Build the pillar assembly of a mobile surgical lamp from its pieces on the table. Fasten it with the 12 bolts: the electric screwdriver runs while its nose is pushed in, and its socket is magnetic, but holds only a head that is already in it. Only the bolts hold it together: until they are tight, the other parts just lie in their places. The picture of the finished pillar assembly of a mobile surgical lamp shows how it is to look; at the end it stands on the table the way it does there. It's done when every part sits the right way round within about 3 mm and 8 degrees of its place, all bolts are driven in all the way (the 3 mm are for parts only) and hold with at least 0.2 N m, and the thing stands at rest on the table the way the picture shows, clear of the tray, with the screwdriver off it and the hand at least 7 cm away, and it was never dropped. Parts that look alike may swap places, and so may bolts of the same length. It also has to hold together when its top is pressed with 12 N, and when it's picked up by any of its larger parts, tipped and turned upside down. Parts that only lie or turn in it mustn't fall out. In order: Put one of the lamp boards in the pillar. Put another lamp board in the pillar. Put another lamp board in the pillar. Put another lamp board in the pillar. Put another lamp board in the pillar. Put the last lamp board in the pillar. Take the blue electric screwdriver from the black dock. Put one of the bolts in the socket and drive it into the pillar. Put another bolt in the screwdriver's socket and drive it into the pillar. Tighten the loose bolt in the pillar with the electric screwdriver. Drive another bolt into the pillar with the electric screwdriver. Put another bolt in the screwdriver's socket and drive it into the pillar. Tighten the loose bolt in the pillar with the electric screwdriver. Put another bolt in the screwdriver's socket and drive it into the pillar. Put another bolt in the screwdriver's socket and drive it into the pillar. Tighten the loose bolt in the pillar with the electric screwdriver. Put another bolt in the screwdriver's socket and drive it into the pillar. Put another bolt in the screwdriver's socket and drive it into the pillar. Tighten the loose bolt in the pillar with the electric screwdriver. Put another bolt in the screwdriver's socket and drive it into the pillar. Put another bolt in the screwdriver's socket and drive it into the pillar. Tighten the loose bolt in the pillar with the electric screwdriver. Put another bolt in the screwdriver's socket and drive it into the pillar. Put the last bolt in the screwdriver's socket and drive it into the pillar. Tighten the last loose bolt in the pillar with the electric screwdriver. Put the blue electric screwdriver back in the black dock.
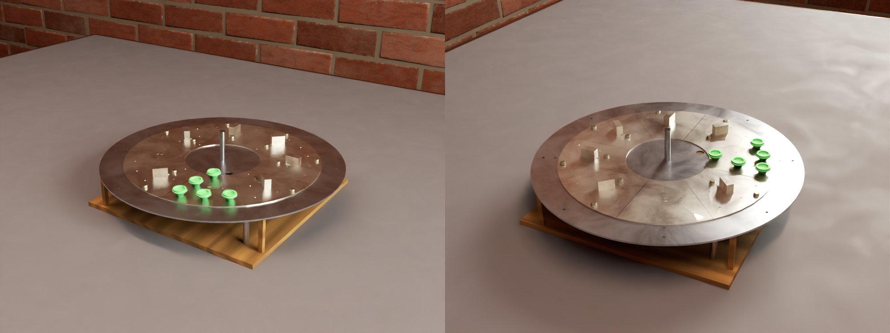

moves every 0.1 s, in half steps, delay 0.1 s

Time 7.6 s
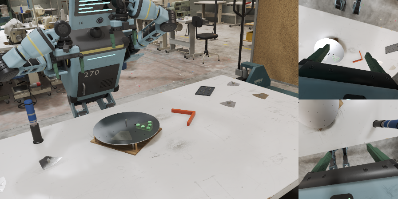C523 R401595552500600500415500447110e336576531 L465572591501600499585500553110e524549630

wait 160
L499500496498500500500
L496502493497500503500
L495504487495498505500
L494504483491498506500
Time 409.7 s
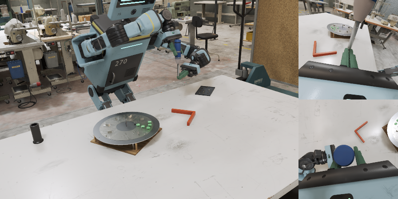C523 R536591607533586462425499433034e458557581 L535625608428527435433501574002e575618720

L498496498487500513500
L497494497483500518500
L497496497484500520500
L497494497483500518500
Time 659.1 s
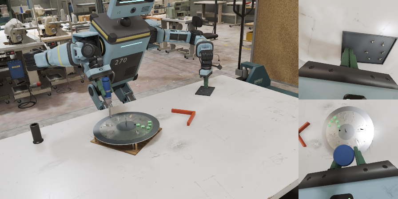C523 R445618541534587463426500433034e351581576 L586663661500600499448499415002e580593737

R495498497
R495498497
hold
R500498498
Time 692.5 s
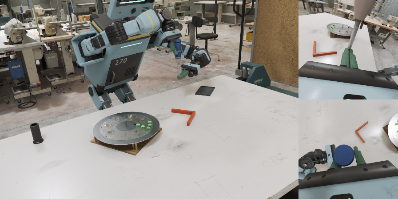C523 R536591607534586463426501433034e457554581 L536625608428526436434500575002e574618720

hold
R502500500 L500498502498500500500
R500500502
hold
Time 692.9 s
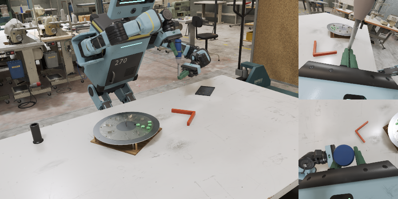C523 R537591607533587463426500433034e457555581 L536625608428526436433500575002e574618720

R498500502
hold
R498500500
R498500498
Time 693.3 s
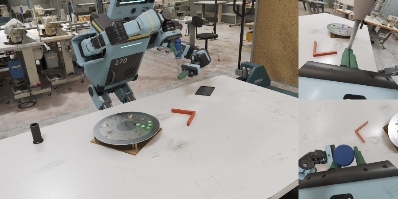C523 R537591607534587463426500433034e457554581 L536625608428526436433500575002e574618720

R500500498
R502500500
hold
hold
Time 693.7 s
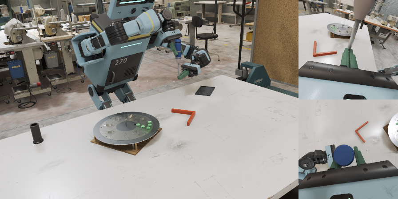C523 R537591607534587463426500433034e457555581 L536625608428526436433500575002e574618720

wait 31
R500502500 L498498500
R500506500 L498496498
R500510500
R502512500 L500496498
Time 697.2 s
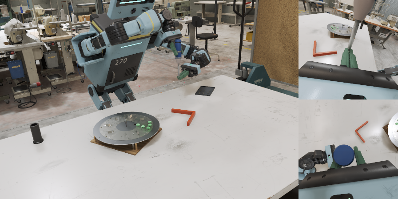C523 R537591607533587463426500433034e457555581 L536626608428526436433500575002e574618720

L500494498495500505500
L498492498492500508500
L496494499487500513500
L495494497483500518500
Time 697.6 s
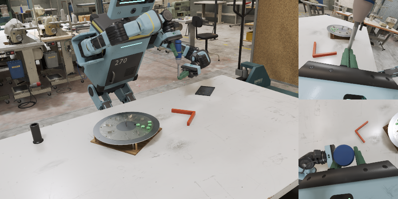C523 R537592607533587463426499433034e458555581 L535625608427522435433501575002e573620720

L497496497484500520500
L498494498483500518500
L496494499487500513500
L498494498490500510500
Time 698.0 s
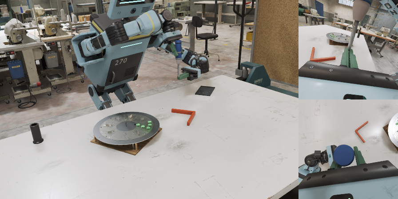C523 R537592607533587463426500433034e458555581 L535625607426505433433500575002e569628720

R500502500
R500500500
R500496500
R500494500
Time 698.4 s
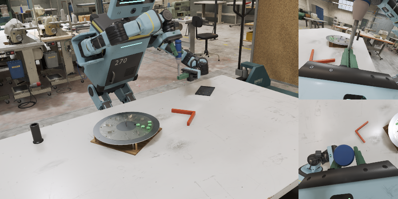C523 R537591607534587463426500433034e457555581 L535625607425501433433500575002e567630720

hold
hold
hold
hold
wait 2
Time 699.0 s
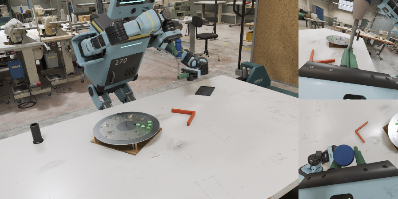C523 R537591607533587463426500433034e457554581 L535625607425500433433500575002e567630720

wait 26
L498500500500500500514
L498500500500500500509
hold
hold
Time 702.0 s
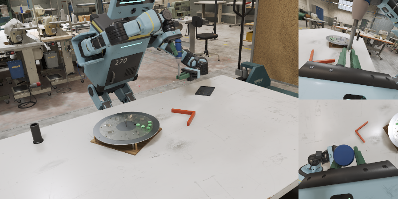C523 R537591607533587463426500433034e457555581 L535625607425500433433500575011e567630720

hold
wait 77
R500496500 L502500502
R498488500 L510504508
R496482499 L516512515505500495500
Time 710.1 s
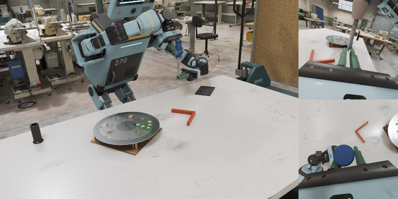C523 R537591606533587463426500433034e457555581 L535625607425500433433500575011e567630720

R490482492 L520526518517500482500
R477490480 L521536520528500467500
R457502462 L521544522539500455500
R440510450 L524548523547502445500
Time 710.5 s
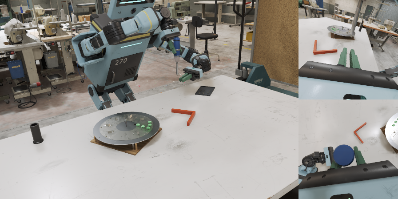C523 R534588604534587463426500433034e455553580 L540631611428523435433501575011e571624724

R431510437 L532546526548502438500
R428508434 L543542529541506434500
R427512436 L554534533528514432500
R427514436e411514460 L561524534516526431500
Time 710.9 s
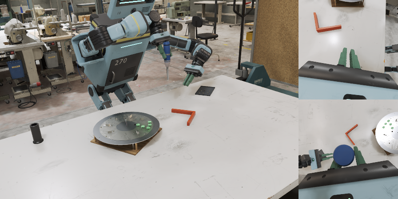C523 R518591590534587463426500433034e440556568 L547641617449571452438508578011e578607721

R426512434 L560518532504538434500
R424508435 L557514526497546439500
R425510437 L554512523496552444500
R427510436 L551508519494556446500e505476505
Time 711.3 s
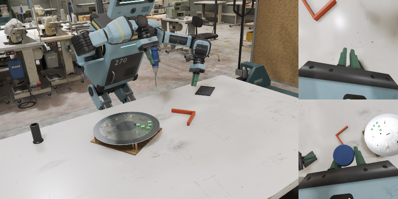C523 R502594576534587463426500433034e420561561 L561645624477590464472529591011e580599720

R426512434 L551508519497558449500
R424512433 L556506521501558451500
R423512431e401522505 L556504522506560452500
R424514433 L556506522510560451500e503484505
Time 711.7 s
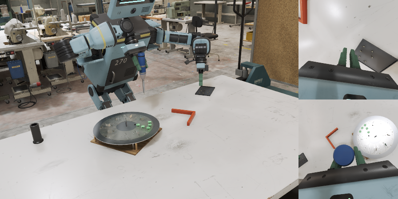C523 R486597561534587463426500433034e398567558 L573646628498595469526531592011e581595722

R424510435 L554510523514558452500
R424508435 L549516520515554458500
R426514432 L536534517514540468500
R431514435 L526538509508526480500
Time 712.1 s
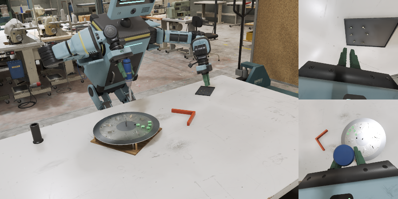C523 R469600546534587463426500433034e378572562 L584650632518595475568507573011e582593723

R437520444 L513542505504512491500
R449526456 L502538502
R465536471 L498526500
R481544486 L500516500
